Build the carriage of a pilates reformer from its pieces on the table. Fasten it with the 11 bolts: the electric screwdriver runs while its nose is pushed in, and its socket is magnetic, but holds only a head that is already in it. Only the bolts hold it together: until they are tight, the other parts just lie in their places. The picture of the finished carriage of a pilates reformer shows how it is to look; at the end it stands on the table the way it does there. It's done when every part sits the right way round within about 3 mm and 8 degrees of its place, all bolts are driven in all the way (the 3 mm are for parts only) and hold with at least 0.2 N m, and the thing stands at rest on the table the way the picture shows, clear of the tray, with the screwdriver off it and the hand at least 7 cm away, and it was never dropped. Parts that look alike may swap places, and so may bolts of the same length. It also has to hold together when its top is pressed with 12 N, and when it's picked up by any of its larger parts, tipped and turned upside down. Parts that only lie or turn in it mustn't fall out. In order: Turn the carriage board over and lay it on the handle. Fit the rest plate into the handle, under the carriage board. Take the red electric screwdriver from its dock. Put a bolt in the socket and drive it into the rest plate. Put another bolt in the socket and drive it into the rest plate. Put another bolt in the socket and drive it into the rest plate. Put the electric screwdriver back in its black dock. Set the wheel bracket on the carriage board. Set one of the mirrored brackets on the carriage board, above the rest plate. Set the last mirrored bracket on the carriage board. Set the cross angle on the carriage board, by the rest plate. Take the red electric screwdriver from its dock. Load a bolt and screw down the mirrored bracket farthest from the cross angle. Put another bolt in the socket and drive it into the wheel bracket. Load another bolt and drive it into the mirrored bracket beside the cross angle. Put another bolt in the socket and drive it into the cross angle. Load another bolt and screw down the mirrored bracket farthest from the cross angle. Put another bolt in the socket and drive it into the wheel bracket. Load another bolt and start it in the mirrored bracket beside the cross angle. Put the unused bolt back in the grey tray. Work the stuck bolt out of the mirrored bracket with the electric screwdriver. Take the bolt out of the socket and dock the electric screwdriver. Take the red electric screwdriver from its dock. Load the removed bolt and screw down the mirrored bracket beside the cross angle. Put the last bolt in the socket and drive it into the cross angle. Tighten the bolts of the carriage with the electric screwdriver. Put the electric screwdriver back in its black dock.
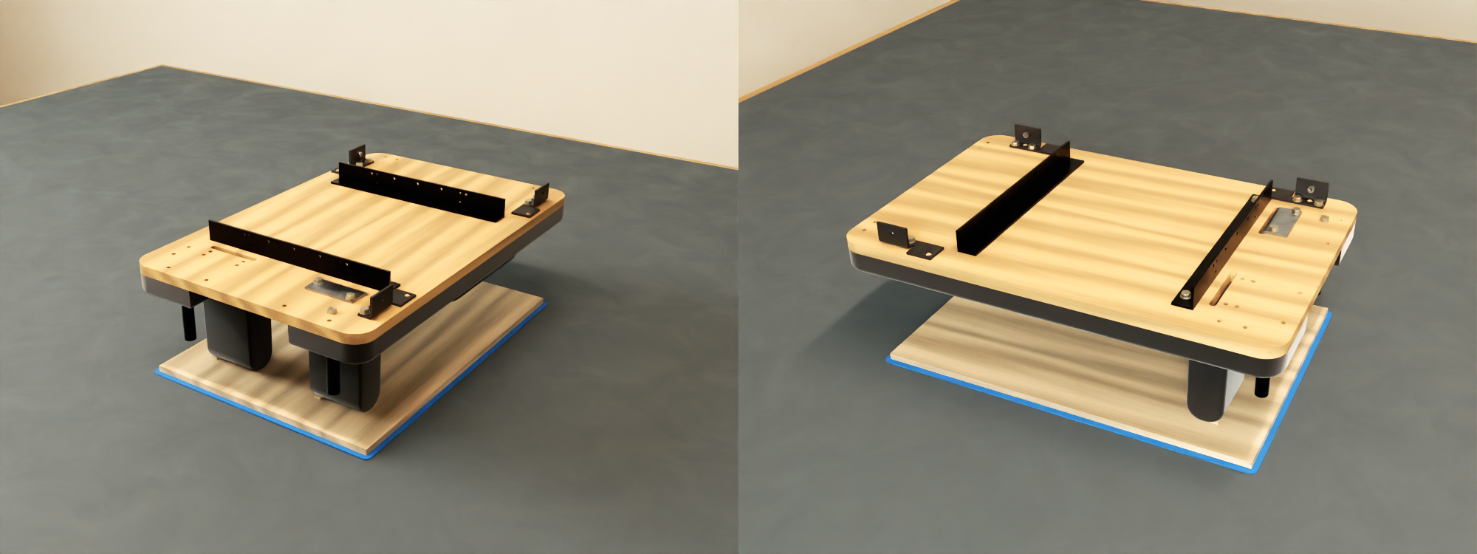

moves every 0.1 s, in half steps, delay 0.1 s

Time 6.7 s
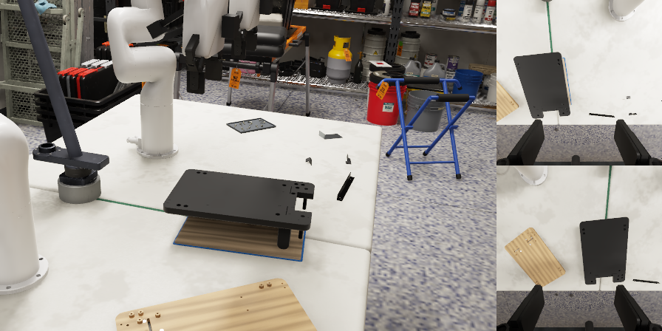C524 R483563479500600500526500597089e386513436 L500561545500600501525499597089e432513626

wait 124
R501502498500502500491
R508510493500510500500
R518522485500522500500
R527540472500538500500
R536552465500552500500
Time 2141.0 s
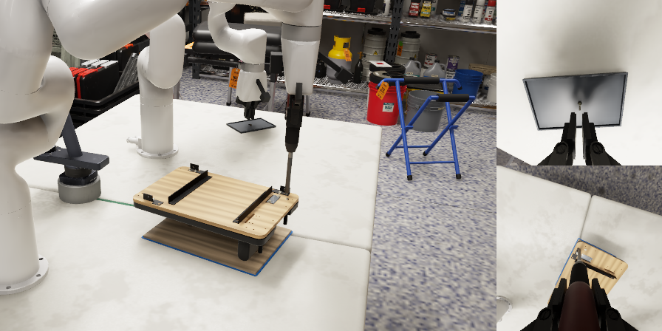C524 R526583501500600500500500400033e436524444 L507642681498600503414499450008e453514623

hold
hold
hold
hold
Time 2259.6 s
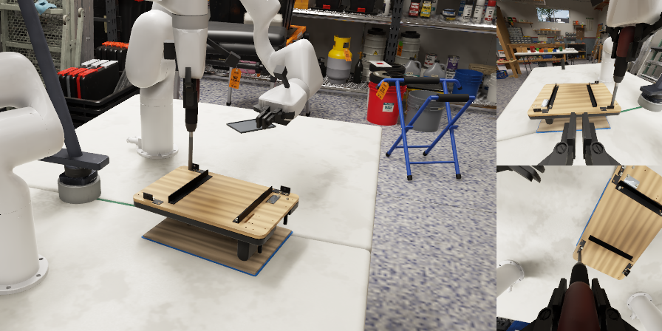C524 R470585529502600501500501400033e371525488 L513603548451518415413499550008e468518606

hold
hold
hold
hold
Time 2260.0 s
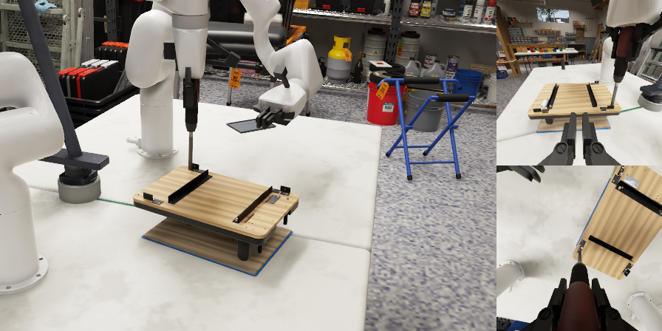C524 R470585529502600501500501400033e371525488 L513603548451518415413499550008e468518606

hold
hold
hold
hold
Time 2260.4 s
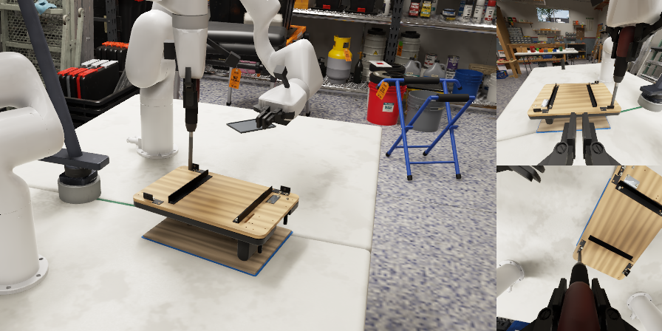C524 R470585529502600501500501400033e371525488 L513603548451518415413499550008e468518606

hold
hold
hold
hold
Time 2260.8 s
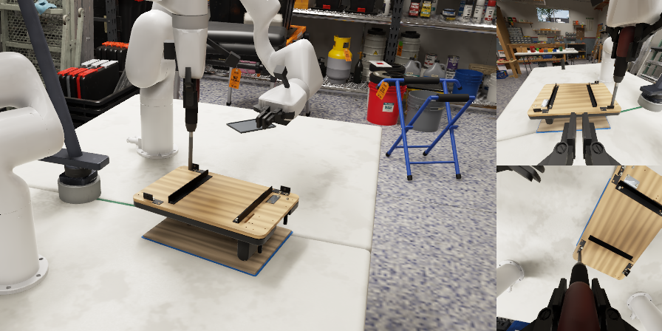C524 R470585529502600501500501400033e371525488 L513603548451518415413499550008e468518606

hold
hold
hold
hold
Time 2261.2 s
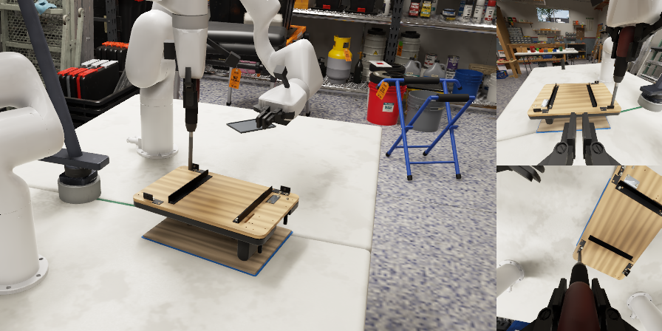C524 R470585529502600501500501400033e371525488 L513603548451518415413499550008e468518606

hold
hold
hold
hold
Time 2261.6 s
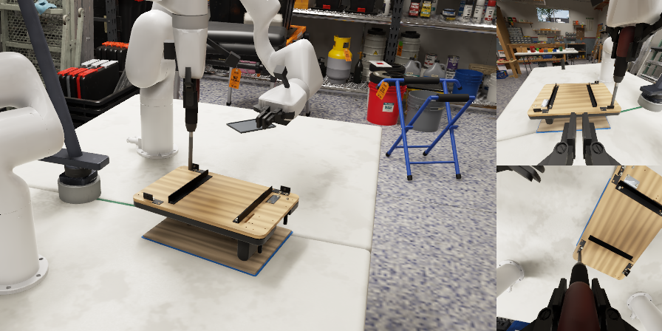C524 R470585529502600501500501400033e371525488 L513603548451518415413499550008e468518606

hold
hold
hold
hold
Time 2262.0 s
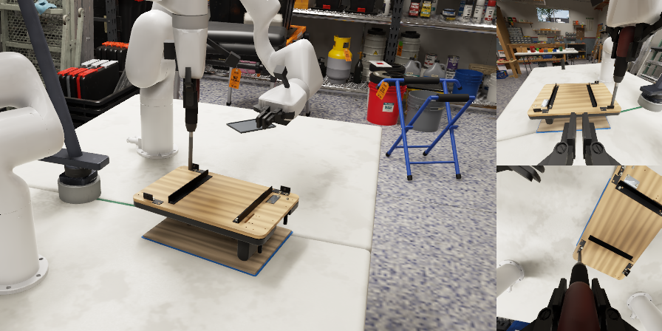C524 R470585529502600501500501400033e371525488 L513603548451518415413499550008e468518606

hold
hold
hold
hold
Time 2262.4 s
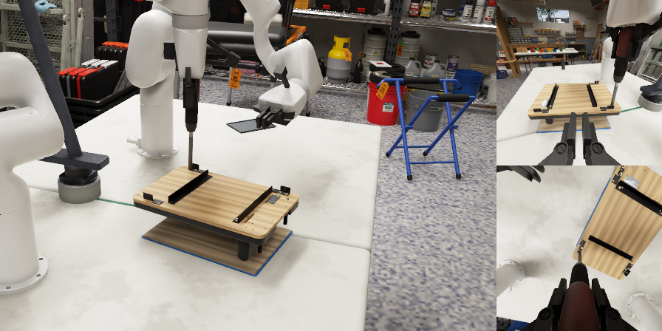C524 R470585529502600501500501400033e371525488 L513603548451518415413499550008e468518606

hold
hold
hold
hold
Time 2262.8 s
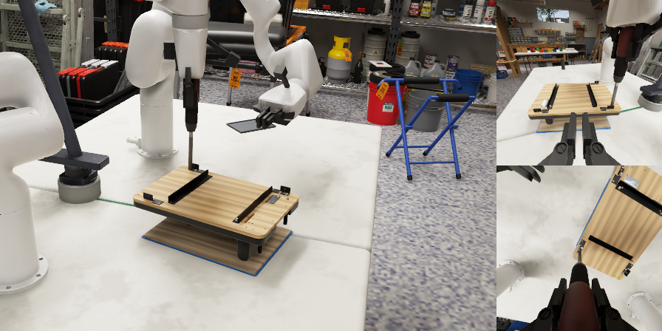C524 R470585529502600501500501400033e371525488 L513603548451518415413499550008e468518606

hold
hold
hold
hold
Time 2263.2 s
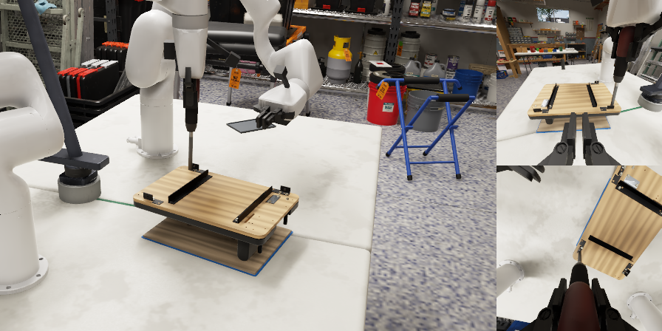C524 R470585529502600501500501400033e371525488 L513603548451518415413499550008e468518606

hold
hold
hold
hold
